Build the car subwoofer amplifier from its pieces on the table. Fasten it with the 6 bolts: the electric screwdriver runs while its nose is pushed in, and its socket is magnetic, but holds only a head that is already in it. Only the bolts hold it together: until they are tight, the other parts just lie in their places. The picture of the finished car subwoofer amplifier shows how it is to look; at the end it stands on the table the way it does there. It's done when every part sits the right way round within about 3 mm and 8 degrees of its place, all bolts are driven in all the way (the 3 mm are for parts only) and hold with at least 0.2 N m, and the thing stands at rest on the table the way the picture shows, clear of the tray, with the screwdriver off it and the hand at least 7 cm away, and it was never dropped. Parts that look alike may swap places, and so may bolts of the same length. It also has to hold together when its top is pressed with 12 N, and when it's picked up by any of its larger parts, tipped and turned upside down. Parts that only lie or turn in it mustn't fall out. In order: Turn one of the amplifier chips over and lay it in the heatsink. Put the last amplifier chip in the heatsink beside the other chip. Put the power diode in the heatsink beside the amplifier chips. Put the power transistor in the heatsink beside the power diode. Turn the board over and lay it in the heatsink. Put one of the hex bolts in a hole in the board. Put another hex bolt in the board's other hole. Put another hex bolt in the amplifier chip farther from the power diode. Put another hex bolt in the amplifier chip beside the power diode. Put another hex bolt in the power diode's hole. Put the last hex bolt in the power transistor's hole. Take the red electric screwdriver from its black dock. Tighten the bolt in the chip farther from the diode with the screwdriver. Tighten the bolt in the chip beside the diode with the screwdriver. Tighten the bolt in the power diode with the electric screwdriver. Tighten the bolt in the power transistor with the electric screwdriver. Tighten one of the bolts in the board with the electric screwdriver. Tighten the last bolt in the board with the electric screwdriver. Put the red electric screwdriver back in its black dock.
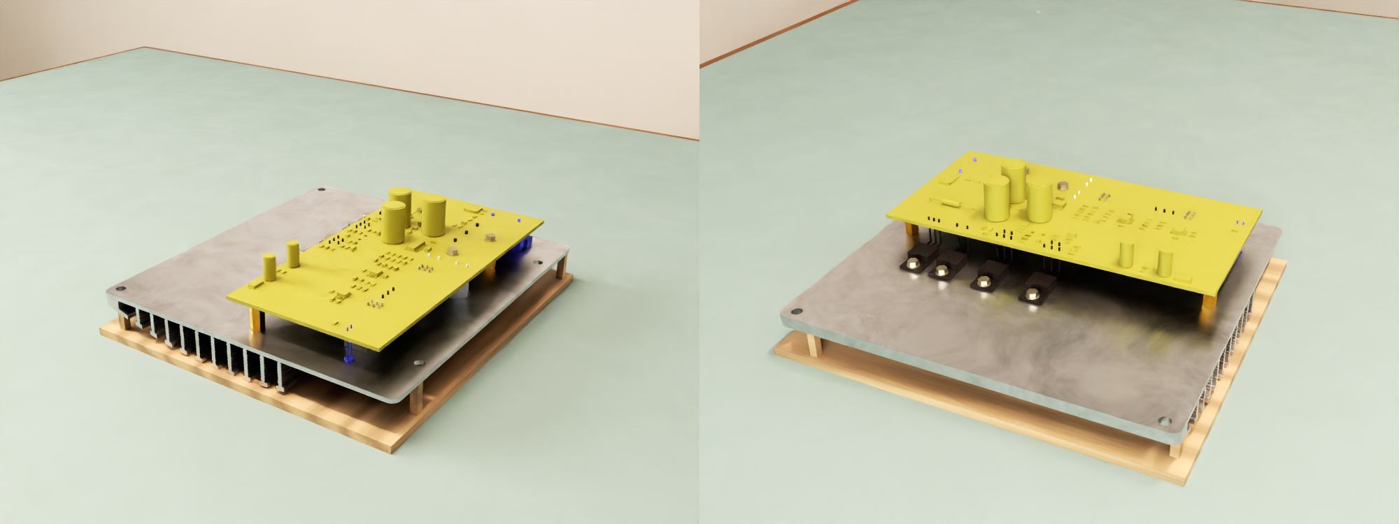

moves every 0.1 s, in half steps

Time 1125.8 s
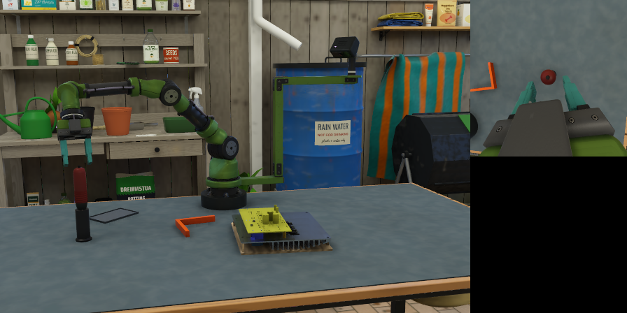C510 R384575628517590461408500460056e444526682

hold
hold
hold
hold
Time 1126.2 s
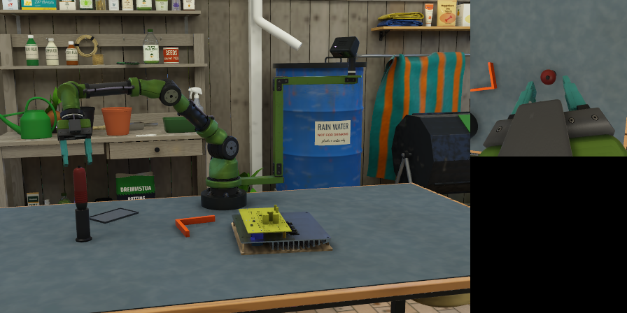C510 R384575628517591461408500460056e444526682

done
